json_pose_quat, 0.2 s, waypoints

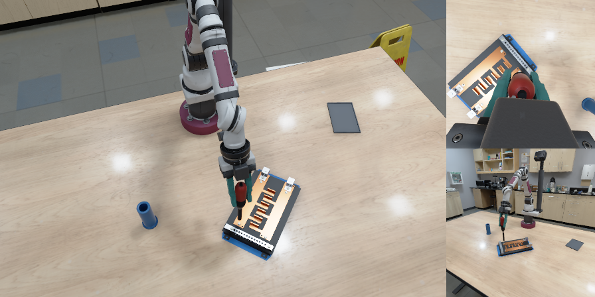R 458 -7 186, 33 0 -94, 0 -100 0, 30. Camera 839 -153 972, -57 15 -81, 29 96 -2
{"arm": {"position": [0.458, -0.007, 0.186], "rotation": [0.001, -0.986, -0.001, -0.168], "gripper": 0.030}}

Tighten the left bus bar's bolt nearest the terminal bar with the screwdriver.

{"arm": {"position": [0.461, -0.011, 0.181], "rotation": [-0.001, -0.985, 0.000, -0.170], "gripper": 0.000}}
